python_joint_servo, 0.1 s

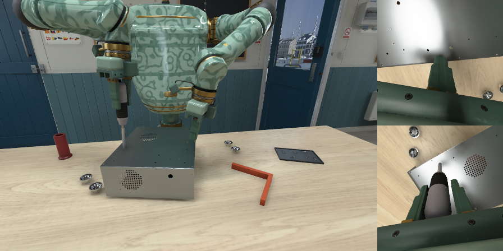R joints 98 32 -99 99 -123 106 -31, 469 -151 252, -4 -8 -100, -90 44 0, 36. L joints 98 14 -123 78 131 -63 131, 489 50 142, -11 -19 -98, -87 49 0, 0. Torso joints 371. Base. Camera 981 -32 364, -93 13 -35, 14 99 -1
right.servo_j([1.708, 0.564, -1.726, 1.723, -2.141, 1.842, -0.540])
right.gripper.move(0.036)
left.servo_j([1.707, 0.245, -2.141, 1.362, 2.281, -1.094, 2.279])
left.gripper.move(0.000)
torso.move(0.371)
base.move(0.000, 0.000, 0.000)

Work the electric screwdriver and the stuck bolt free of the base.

right.servo_j([1.716, 0.561, -1.735, 1.730, -2.137, 1.833, -0.597])
